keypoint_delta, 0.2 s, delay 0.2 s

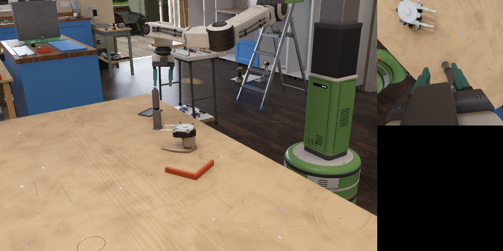R -128 414 1605, -7 98 -18, -99 -9 -11, 55. Base. Camera 645, -1 36 93, 100 4 0

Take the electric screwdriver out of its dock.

R456504538511498552517510521 B500500500
